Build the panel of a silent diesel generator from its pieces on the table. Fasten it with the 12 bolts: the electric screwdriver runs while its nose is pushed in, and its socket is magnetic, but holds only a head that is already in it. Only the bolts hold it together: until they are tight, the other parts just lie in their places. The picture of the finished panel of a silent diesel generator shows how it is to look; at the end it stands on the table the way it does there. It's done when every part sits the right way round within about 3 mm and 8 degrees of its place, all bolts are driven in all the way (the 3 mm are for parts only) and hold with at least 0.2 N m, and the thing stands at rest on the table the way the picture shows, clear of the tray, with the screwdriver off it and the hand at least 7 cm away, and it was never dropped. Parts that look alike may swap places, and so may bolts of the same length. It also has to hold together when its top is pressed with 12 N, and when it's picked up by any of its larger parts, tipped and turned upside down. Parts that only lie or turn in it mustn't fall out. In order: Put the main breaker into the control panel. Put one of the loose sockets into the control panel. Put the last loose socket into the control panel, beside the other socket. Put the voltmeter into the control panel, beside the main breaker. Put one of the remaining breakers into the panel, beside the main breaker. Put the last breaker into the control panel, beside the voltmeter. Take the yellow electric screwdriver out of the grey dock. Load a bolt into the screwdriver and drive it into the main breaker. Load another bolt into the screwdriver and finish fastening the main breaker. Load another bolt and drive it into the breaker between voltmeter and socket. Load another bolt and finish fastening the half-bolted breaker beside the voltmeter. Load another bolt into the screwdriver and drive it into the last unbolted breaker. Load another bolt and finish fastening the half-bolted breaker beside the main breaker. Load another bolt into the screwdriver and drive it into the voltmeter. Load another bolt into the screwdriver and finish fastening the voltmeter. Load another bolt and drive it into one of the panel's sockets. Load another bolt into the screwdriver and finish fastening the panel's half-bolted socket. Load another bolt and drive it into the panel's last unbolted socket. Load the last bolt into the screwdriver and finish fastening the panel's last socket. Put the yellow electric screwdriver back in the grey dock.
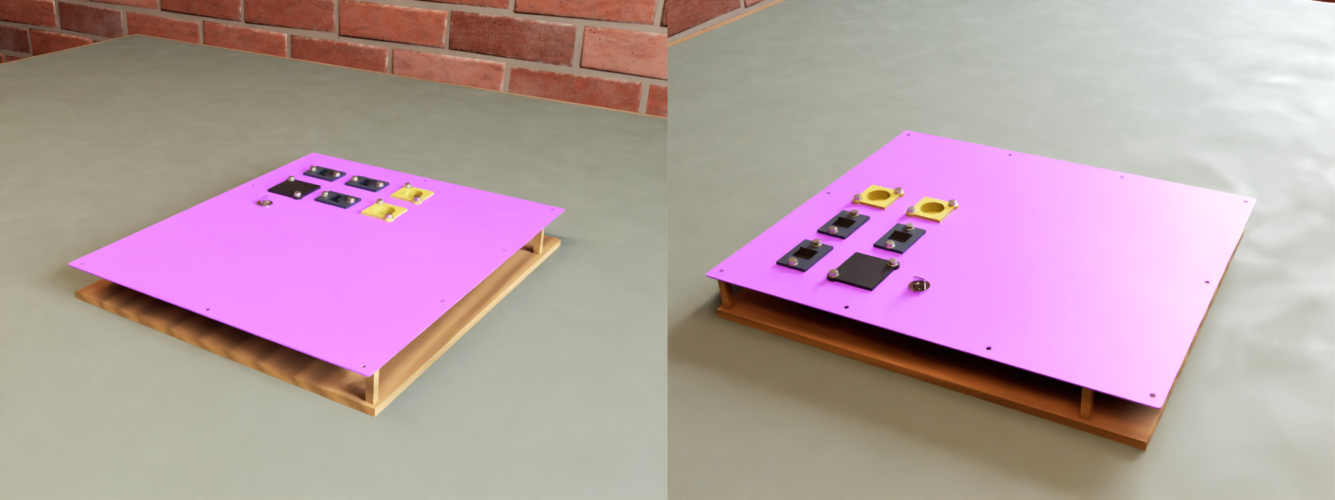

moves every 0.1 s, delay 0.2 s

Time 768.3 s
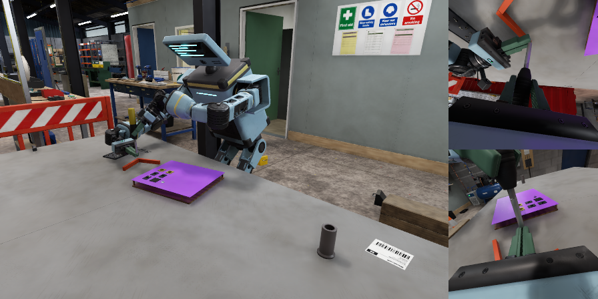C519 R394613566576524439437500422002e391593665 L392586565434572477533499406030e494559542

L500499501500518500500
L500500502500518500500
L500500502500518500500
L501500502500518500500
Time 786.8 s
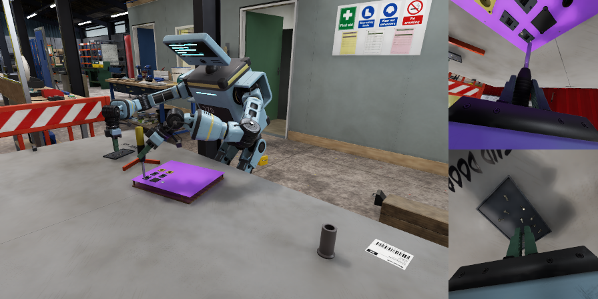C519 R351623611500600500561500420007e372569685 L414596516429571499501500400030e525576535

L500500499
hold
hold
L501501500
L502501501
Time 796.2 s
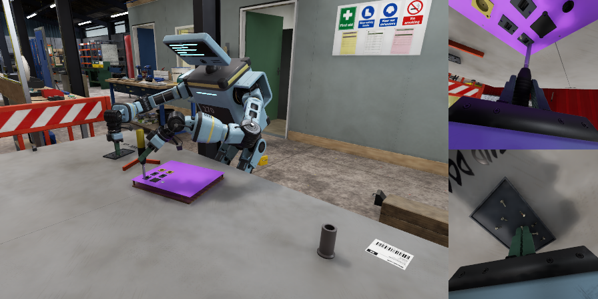C519 R352629612500600500559500419002e372572686 L414599516429570499502500400030e526578536

L499499500
L499499500
hold
hold
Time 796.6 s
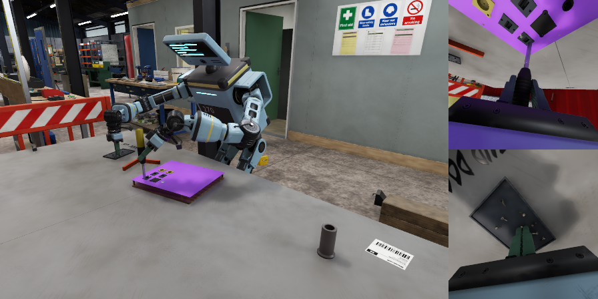C519 R352629612500600500559500419002e372572686 L414598516430571499502500400030e525577536

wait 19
R500500500
R500498500 L498491500
R500495500 L497480500
R501489499500501499500 L495470503499499501500
R503486497499502496500 L494473507500497500500
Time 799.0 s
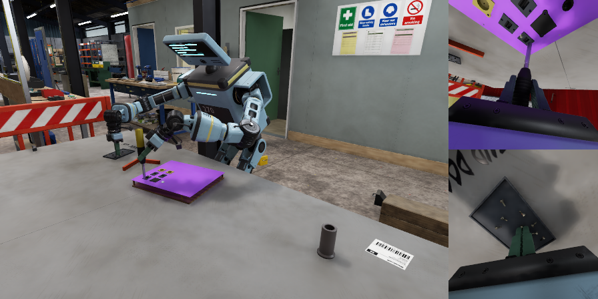C519 R352629612500600500559500419002e372572686 L414598516430572499502500400030e525577536

R507486493498505492500 L491477515500494500500
R512487489498508487500 L489485524500492500500
R516489484497512481500 L486490533500489500500
R520493480497516477500 L484493540500487500500
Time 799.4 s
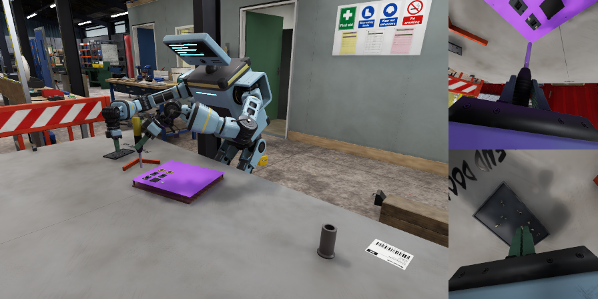C519 R353624610507600499555495417002e372570685 L411586520430571495507500400030e521573535

R522495478497518475500 L482494543500485500500e473499508
R522495477497518475500 L482493543500485500500
R521494477498518474500 L482491544500485500500
R520494478499518475500 L482492543500485500500
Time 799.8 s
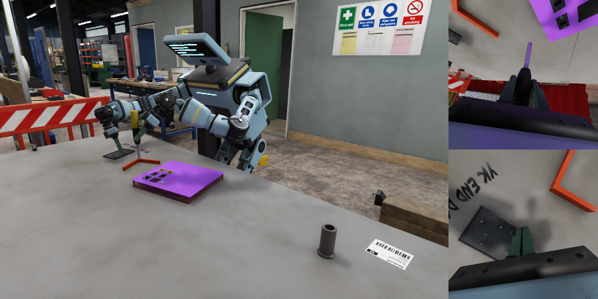C519 R362620602537592490530477408002e375572677 L404583536432571482526500403030e512573538

R520494477499519475500 L482494541500486500500
R520494475500519474500 L484498537500488500500
R518494476501519475500 L489501527500491500500
R517494477501519475500 L494504518500494500500
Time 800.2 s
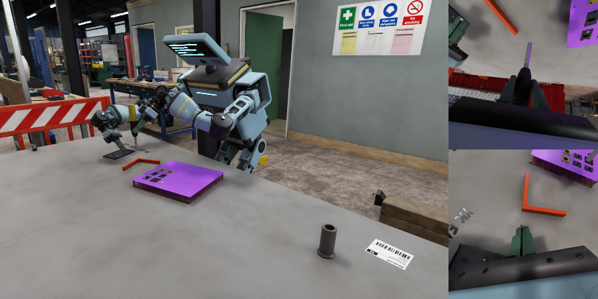C519 R370618593562574475498471404002e379576670 L397580553437571468545500411030e494572546

R515493477501518475500 L497505510500496500500
R516493477502517475500 L499505505
R516494479502515479500 L500503501
R516495481501511483500
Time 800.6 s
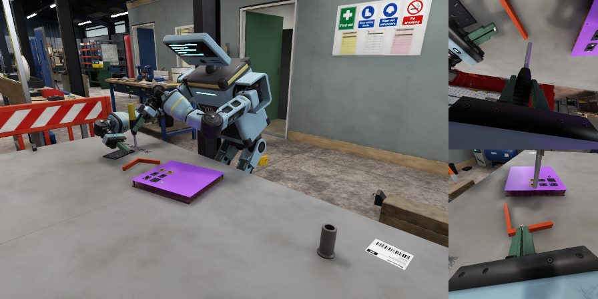C519 R378614581577544454457483412002e383582667 L392581564442571460556499417030e486573552

R517498481501507489500
R518501481500504495500
R518501483500502498500
R516501487
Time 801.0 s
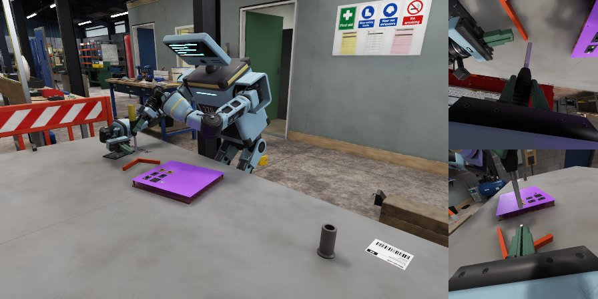C519 R386613572577525441439499420002e388589667 L392582564443571460557499418030e486573553

R512501492
R508501495
R505500498
hold
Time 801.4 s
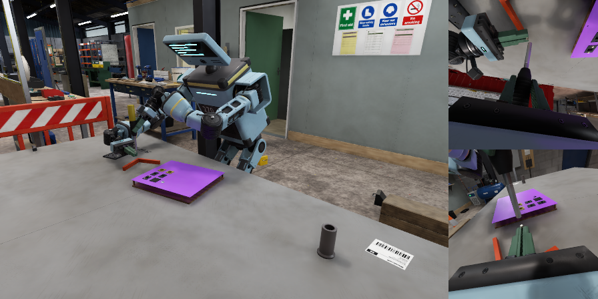C519 R393613566576523440438500422002e391591665 L392582564443571460557499417030e486573553

hold
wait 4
R500500500
hold
hold
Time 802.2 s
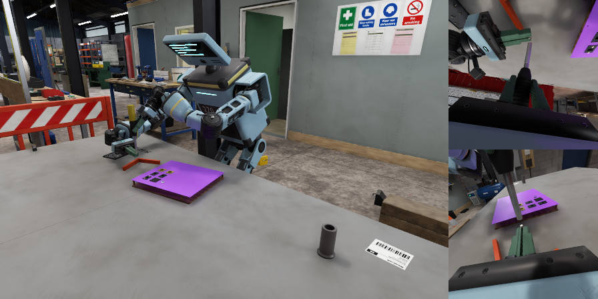C519 R394613566576523440438500422002e391591665 L392582564442571460556499417030e486573553

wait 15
L500500501
L500502501
L501503501
L501503500
L500503500e502499498
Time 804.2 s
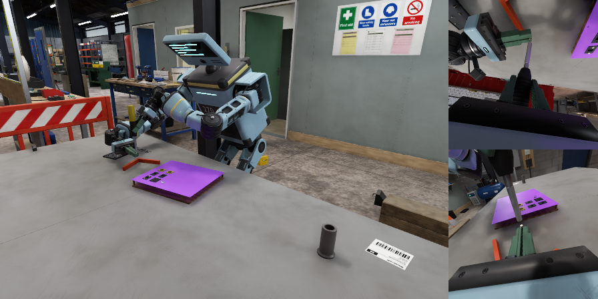C519 R394613566576523440438500422002e391591665 L392583564443571460556499417030e486574553

L500503500
L500503501
L500504501
L500504501
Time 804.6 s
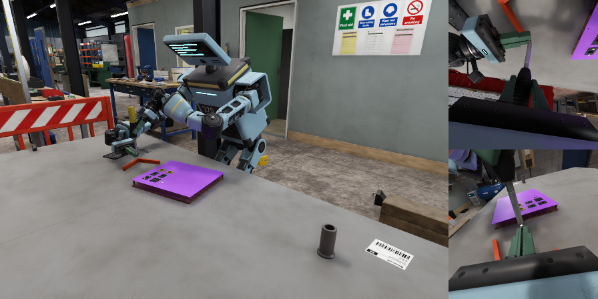C519 R394613566576523440438500422002e391591665 L392584564442571460557499418030e487574552

L500504500
L501504500
L501498500
hold
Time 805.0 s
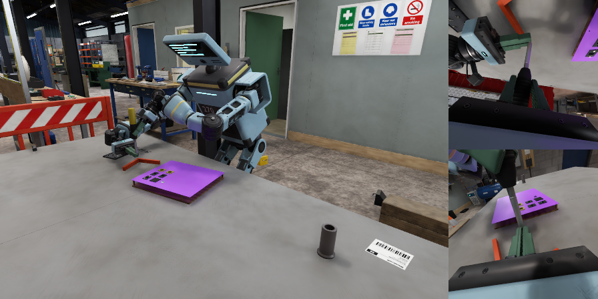C519 R394613566576524440438500422002e391591665 L392586565442571460556499417030e487575553

hold
hold
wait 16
L500500500
L500500500500502500500
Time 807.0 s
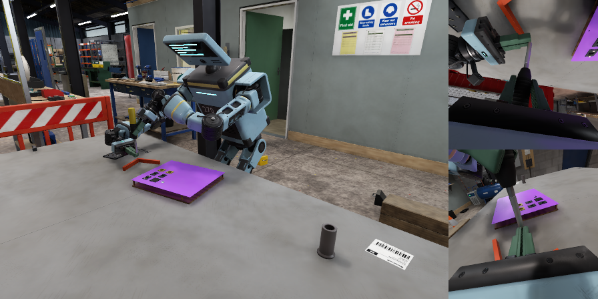C519 R394613566576523440438500422002e391591665 L392586565442571460556500417030e487575552

L500500501500504500500
L500500501500507500500
L500500501500511500500
L500500500501514500500
L499500500501517500500
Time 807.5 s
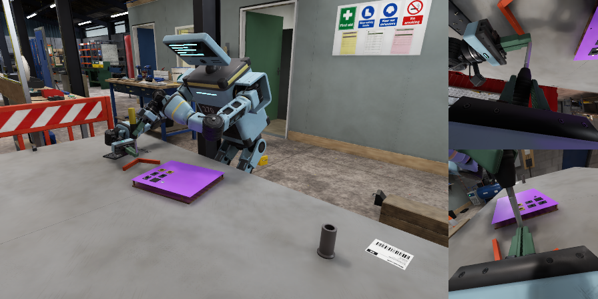C519 R394613566576524440438500422002e391591665 L392586565440571464551499414030e489575551

L500500501500518500500
L501500501500518500500
L501500502500518500500
L500500502500518500500
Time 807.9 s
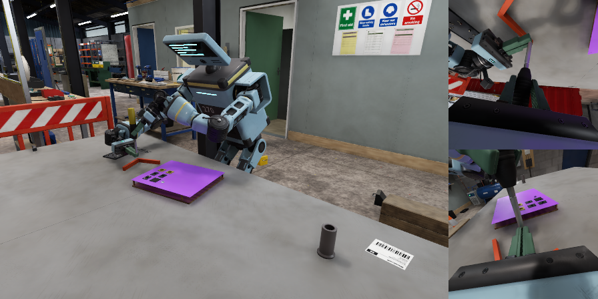C519 R394613566576524440438500422002e391591665 L392586565433572480529500404030e494575547

L500500502500518499500
L500499502500518499500
L501500502500518500500
L501500501501518500500
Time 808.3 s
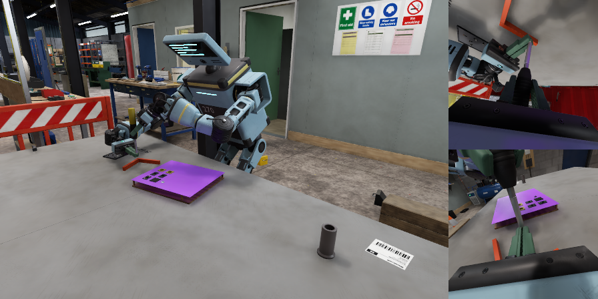C519 R394613566576524440438500421002e391591665 L392586565430571497505500400030e499575545

L501500501501518500500
L501499502500518499500
L501500502500518499500
L501500501500518500500
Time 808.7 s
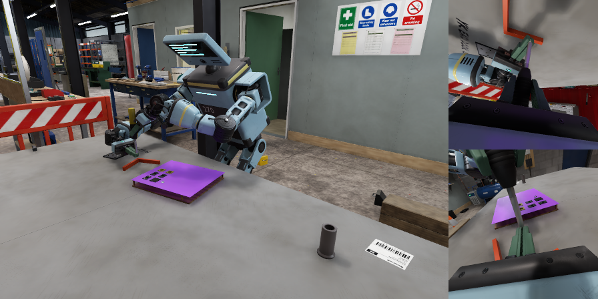C519 R394613566576524440438500422002e391591665 L392586566432571519473500404030e500574543

L501500501500517500500
L501499501500517499500
hold
L500500500500495500500
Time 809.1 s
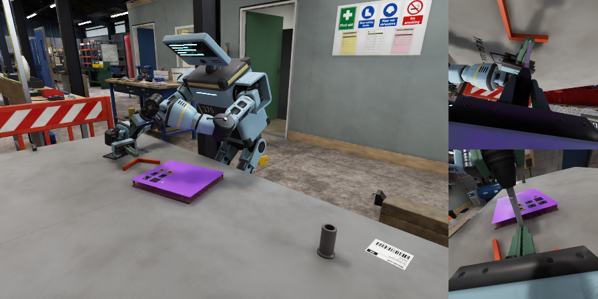C519 R394613566576524440438500422002e391591665 L392586567440571536448500415030e498573544

L500500499500487500500
L501500499501488500500
L500500500500492500500
L500500500
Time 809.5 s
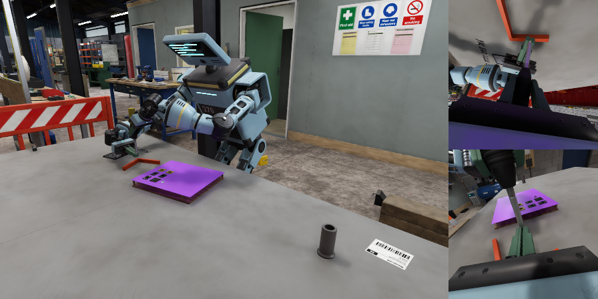C519 R394613566576524440438500421002e391591665 L392586567441571537447500415030e498573544

hold
hold
hold
Le488530521
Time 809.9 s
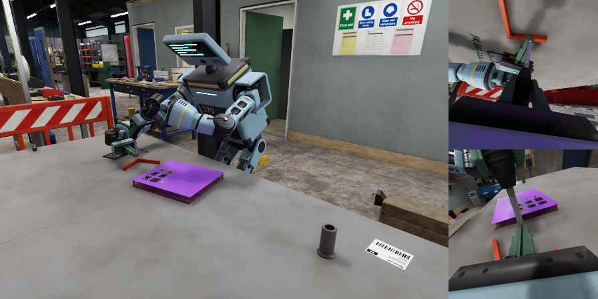C519 R394613566576524440438500422002e391591665 L392586567437571531455499411030e499573544

hold
hold
hold
hold
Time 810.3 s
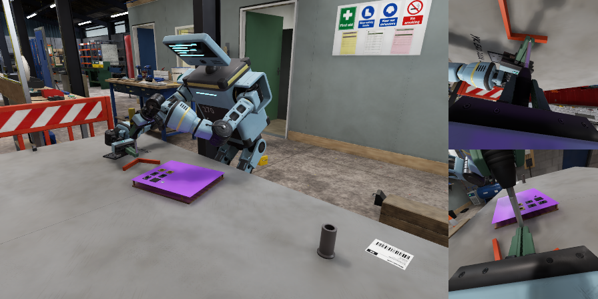C519 R394614566576524440438500421002e391592665 L392586567437571531455500411030e496581549

hold
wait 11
L501500500500497500500
L501499500500494500500
L500500500501491499500
